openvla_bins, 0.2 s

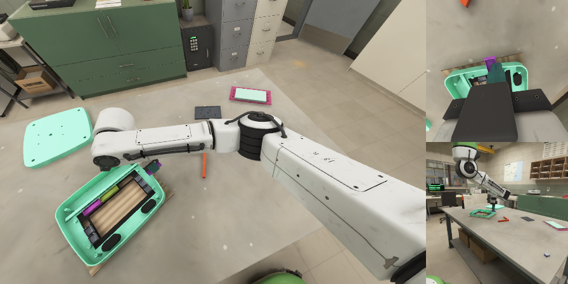R -216 96 532, 9 59 80, 75 49 -45, 0. Base. Head -20 56. Camera 1350, 0 -56 -83

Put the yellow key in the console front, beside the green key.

128 128 128 128 128 128 1 132 164 128 128 128
